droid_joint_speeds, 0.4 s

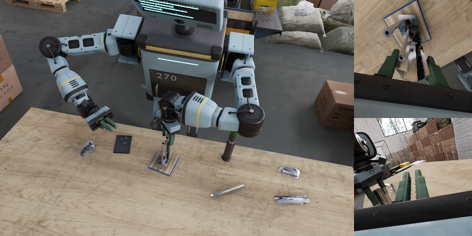R joints 92 78 -121 124 -122 -47 3, 388 -215 222, 56 81 18, 83 -54 -13, 10. L joints 102 15 -97 120 79 -87 56, 314 9 141, -1 1 -100, -77 -64 0, 54. Torso joints 452. Base. Camera 1119 129 1007, -73 -8 -67, -18 98 8

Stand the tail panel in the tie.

[0.00, 0.00, 0.00, 0.00, 0.00, 0.00, 0.00, 0.91, 0.00, -0.02, 0.00, -0.03, 0.00, 0.00, -0.01, 0.59, 0.000, 0.000, 0.000, 0.000]
